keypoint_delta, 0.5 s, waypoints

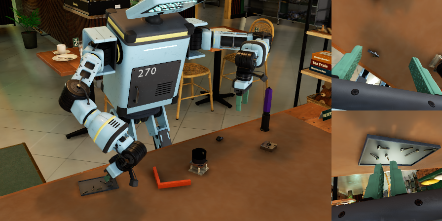R -227 824 1225, -53 74 40, -60 0 -80, 12. L 334 646 1521, 0 100 0, -48 0 -87, 80. Camera 870, 0 40 91, 100 1 0

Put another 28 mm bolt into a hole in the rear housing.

R481529514498500499499500498 L500500500
